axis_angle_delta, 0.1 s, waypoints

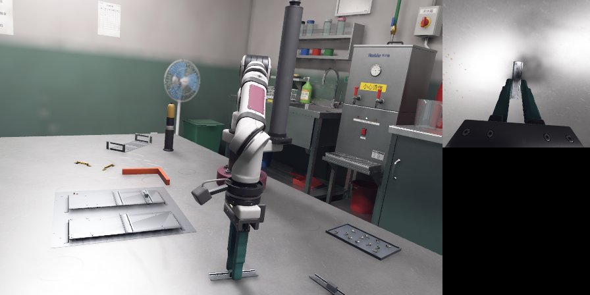R 339 421 17, 0 0 -100, -29 -96 0, 20. Camera 711 862 376, -57 -79 -22, -82 56 10

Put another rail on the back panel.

position: 0.0 0.0 0.0
